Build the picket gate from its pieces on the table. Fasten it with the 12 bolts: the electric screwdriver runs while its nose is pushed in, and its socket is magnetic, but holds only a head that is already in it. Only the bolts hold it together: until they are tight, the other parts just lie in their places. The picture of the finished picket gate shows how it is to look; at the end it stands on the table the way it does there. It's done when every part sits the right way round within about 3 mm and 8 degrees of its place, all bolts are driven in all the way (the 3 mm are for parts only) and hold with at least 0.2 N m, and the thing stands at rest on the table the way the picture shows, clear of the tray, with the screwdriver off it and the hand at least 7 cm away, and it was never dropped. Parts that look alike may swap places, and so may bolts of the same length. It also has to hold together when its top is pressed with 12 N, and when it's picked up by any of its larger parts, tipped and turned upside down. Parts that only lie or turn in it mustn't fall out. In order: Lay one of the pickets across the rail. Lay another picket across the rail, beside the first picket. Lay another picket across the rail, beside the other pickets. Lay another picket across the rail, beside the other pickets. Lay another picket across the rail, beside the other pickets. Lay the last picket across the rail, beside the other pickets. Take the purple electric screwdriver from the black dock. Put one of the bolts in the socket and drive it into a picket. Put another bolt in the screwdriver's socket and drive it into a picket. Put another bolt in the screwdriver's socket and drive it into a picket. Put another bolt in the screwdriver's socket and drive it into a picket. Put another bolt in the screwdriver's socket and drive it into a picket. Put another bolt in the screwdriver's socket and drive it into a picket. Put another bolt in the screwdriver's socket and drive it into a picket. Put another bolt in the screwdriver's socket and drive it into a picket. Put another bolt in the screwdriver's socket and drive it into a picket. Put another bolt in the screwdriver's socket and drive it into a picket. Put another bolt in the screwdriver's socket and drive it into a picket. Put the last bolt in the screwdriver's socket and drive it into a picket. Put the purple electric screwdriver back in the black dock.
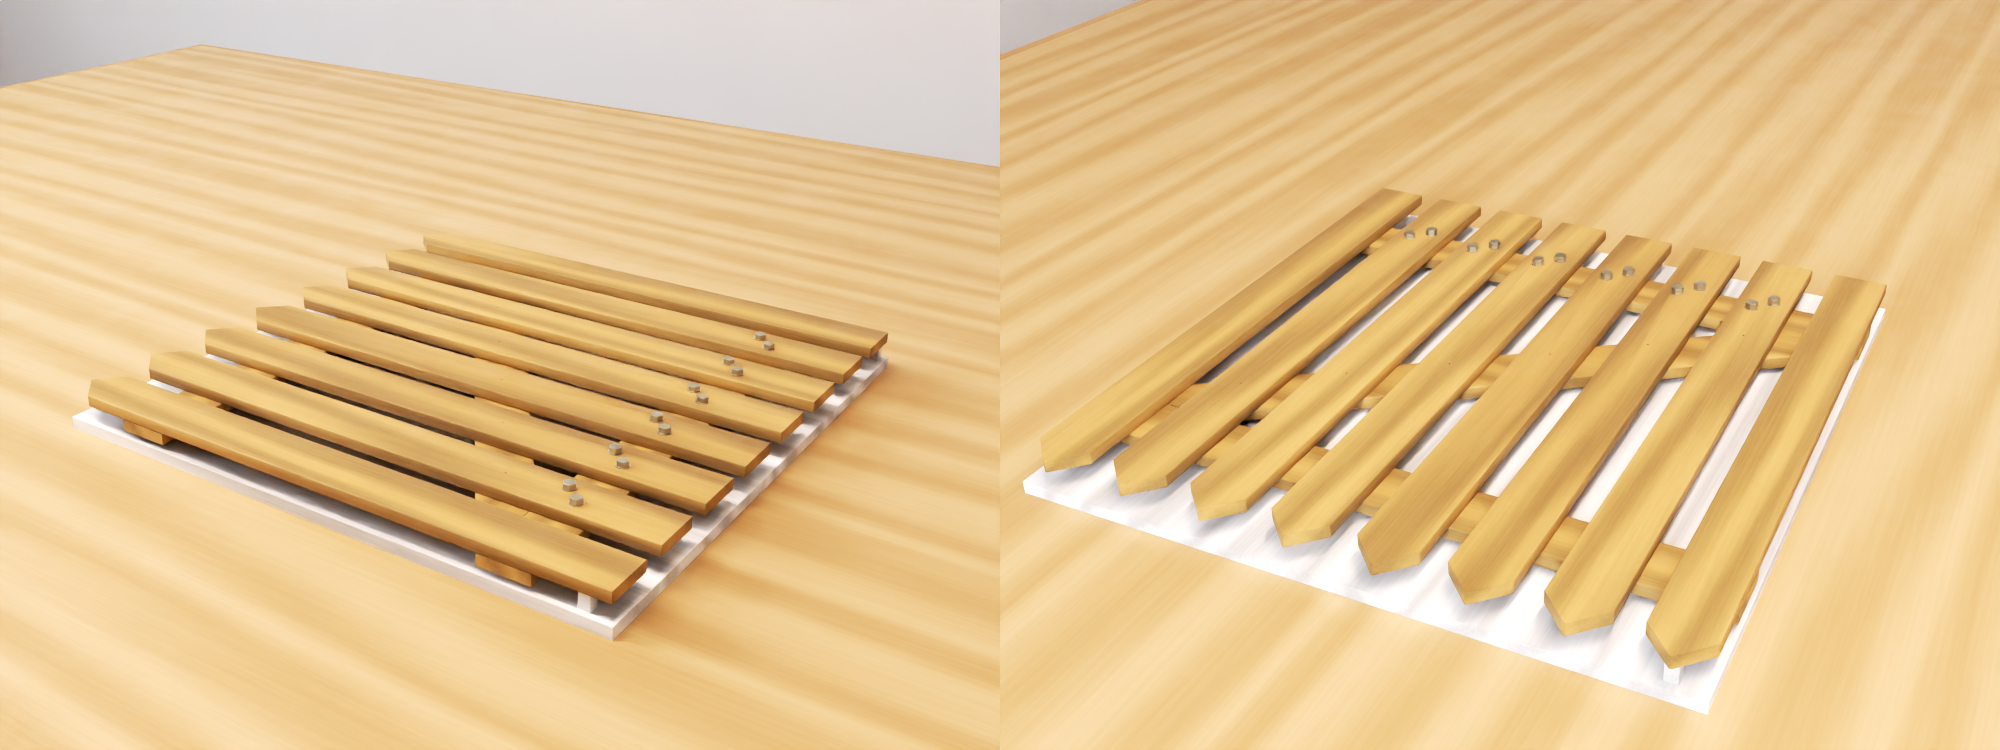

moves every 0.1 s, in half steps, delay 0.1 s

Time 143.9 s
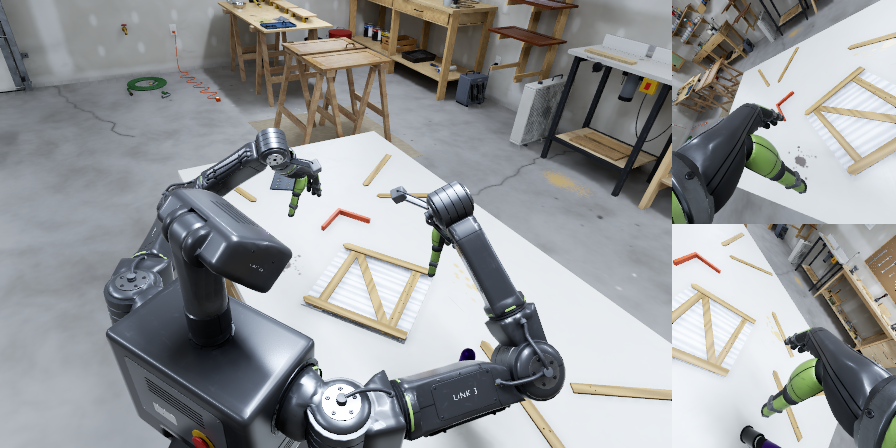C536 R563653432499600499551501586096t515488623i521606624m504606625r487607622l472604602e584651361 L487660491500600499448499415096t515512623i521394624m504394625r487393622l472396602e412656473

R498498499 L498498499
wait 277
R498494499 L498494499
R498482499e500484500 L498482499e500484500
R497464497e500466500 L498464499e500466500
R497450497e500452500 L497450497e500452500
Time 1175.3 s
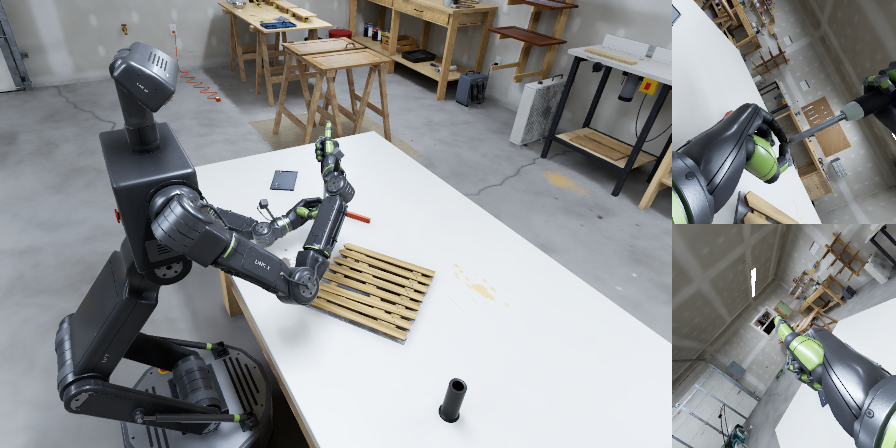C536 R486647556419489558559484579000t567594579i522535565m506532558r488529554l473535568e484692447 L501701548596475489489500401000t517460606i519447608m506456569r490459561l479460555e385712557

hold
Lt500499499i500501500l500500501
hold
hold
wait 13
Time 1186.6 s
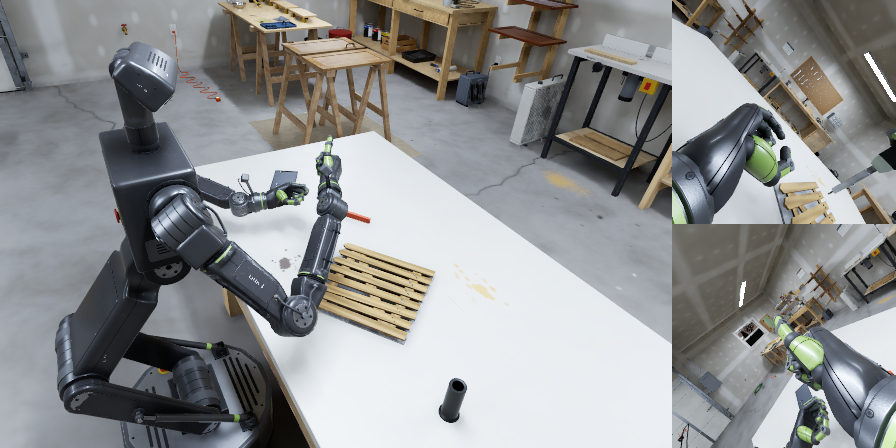C536 R489652535431498572571478567000t567594579i522535565m505531558r488529554l473535568e481695419 L482699559588502453453511412004t518467606i518439608m507456574r490460566l479461559e359689588

R499526448504508498500 L467490522520526516500
R498528446503510500500 L469490522520526516500
R499530448503512503500 L472490521520524516500
R498530449503514503500 L474488520522524518500
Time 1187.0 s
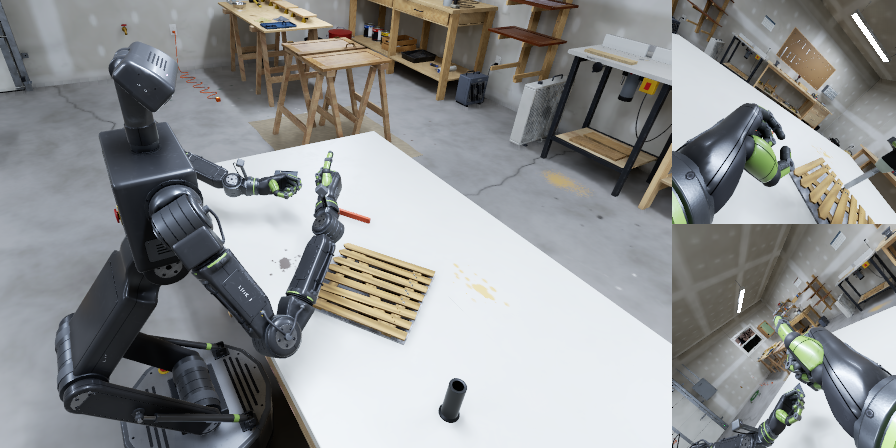C536 R489659524436496577575476561000t567594579i522535565m505531558r488529554l473535568e471700408 L475698563577521439436516425004t518467606i518439608m507456574r490460566l479461559e353673596

R494528451503516503500 L475490518522526518500
R493526455502518504500 L476490517522526518500
R493524458502520504500 L478492518523524516500
R493520461502520504500 L479492516521524515500
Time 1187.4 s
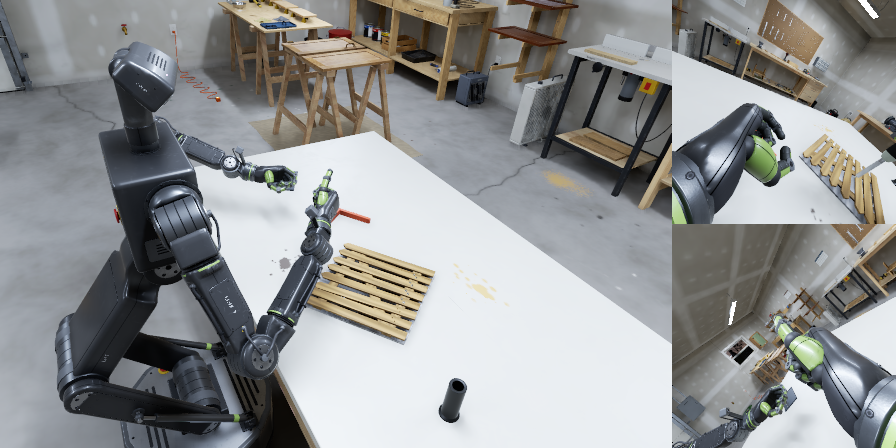C536 R489664515446493584582477552000t567594579i522535565m505531558r488529554l473535568e463701400 L470697566563538432423517439004t518467606i518439608m507456574r490460566l479461559e350664599

R494520464501520506500 L479494519523524516500e484502494
R495520468501520506500 L480492518524524515500
R495520468501520506500 L480492518524524515500
R495518468502518504500e479474457 L482490516525524513500
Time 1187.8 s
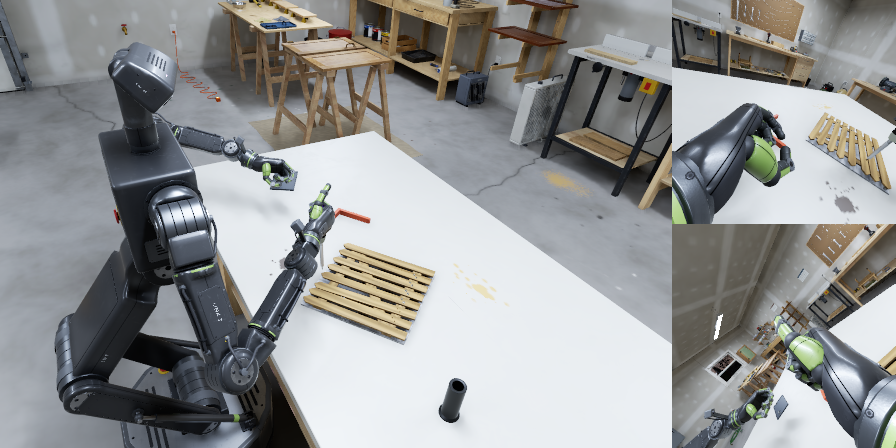C536 R489670507461490592591481536000t567594579i522535565m505532558r488529554l473535568e452700388 L464696571542558430410516459004t518467606i518439608m507456574r490460566l479461559e347661600

R496518471500518503500 L482490516525524513500
R496518476499516504500 L480492515525524513500
R497516482499510504500e481492482 L483492514527522512500
R498512490499506502500 L483492517528520510500
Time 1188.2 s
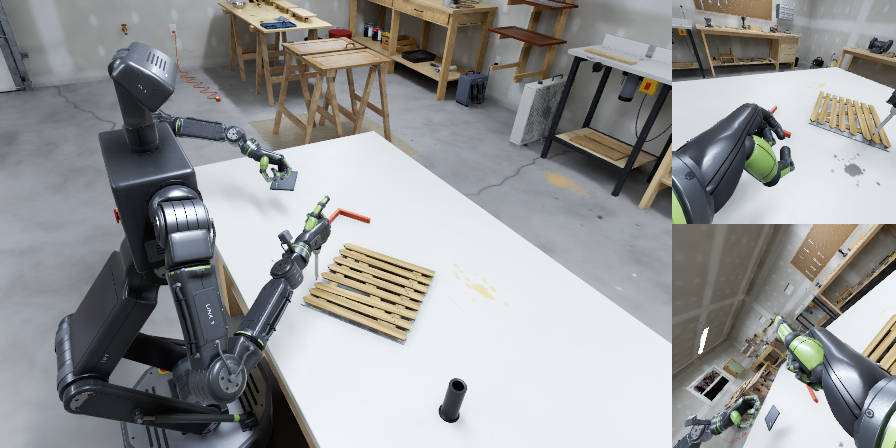C536 R489674502473489596595484525000t567594579i522535565m505532558r488529553l473535568e448696382 L459695575524574437403513478004t518467606i518439608m507456574r490460566l479461559e348658601

R500508497 L480492518529520508500
R500506497 L482492516529520508500
R500504497 L483494514532518508500
L481494513533516507500
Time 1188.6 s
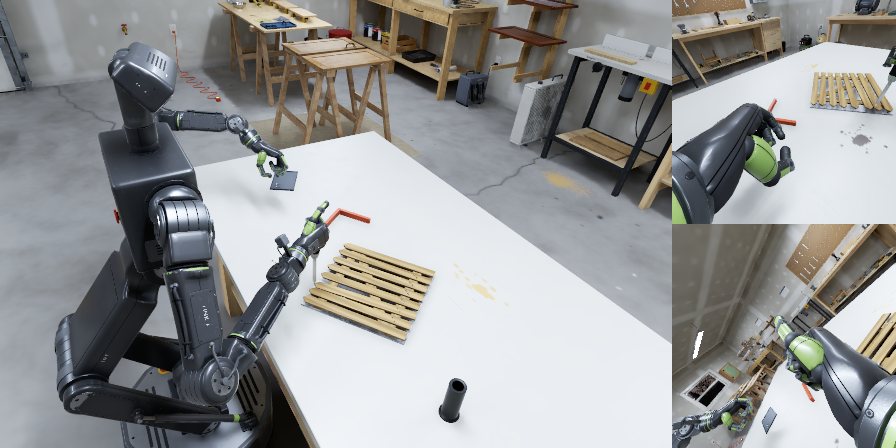C536 R489675501475489596596484523000t567594579i522535565m505532558r488529553l473535568e445698383 L455695579512586450401510493004t518467606i518439608m507456574r490460566l479461559e349656602

L480494515533514507500
R500502497 L480492515535512505500
L480494515535510505500
R500502497 L479494513533508504500
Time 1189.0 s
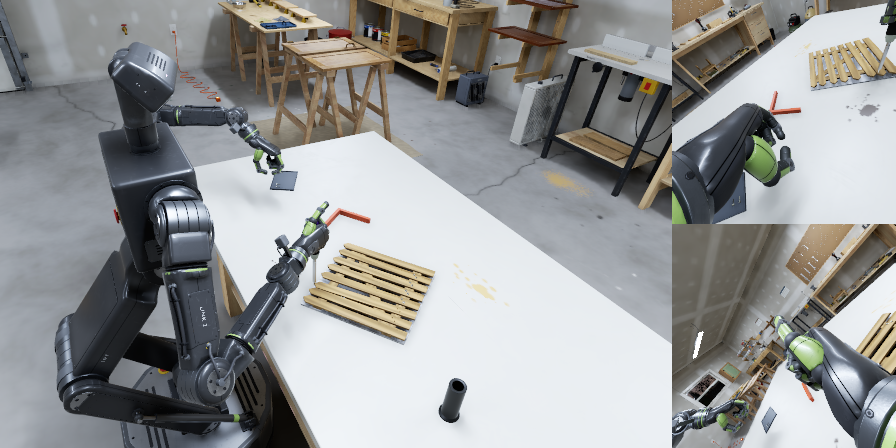C536 R489676501475489596596484523000t567594579i522535565m505532558r488529553l473535568e443699384 L451694583503596472400505506004t518467606i518439608m507456574r490460566l479461559e349653602

L479494513533506504500
R498502499 L484494510527504502500
L489496507519502502500
L495496503510502500500
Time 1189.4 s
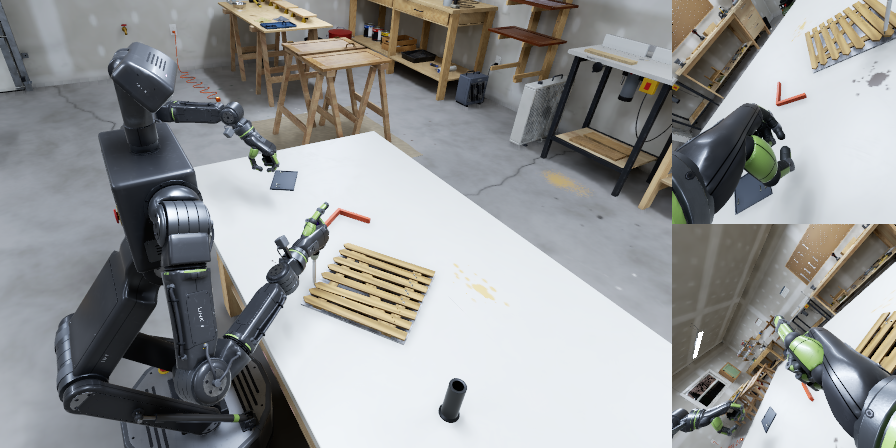C536 R488676501475489596596484523000t567594579i522535565m505532558r488529553l473535568e441700385 L446693587500600496401500511004t518467606i518439608m507456574r490460566l479461559e347649602

R501500498
L498498499500500500500
hold
hold
